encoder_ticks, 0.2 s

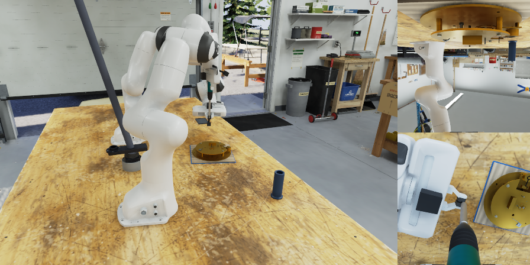R joints 35 27 24 85 -13 69 61, 470 193 326, 3 1 -100, 0 -100 -1, 29. L joints -2 25 -1 131 63 87 23, 470 204 144, -33 -91 -24, 94 -34 0, 3. Camera -75 -1236 654, 29 88 -37, 95 -32 0
2442,2351,2321,3018,1903,2839,2738,29,2022,2330,2034,3535,2770,3040,2304,3

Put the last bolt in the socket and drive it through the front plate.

2442,2351,2320,3026,1902,2832,2740,1,2020,2329,2035,3535,2771,3045,2302,0
